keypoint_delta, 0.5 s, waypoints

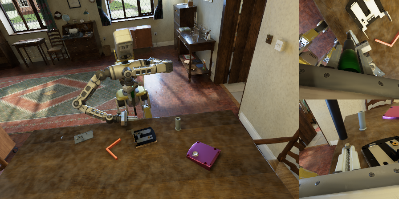R -207 883 1027, 97 19 12, 12 2 -99, 5. L -200 681 1028, 1 100 0, -61 0 -79, 35. Base. Camera 987, -6 57 82, 99 11 0

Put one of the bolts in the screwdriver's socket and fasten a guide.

R499491501501501496500500505 L500499500521500527479500473 B500500500
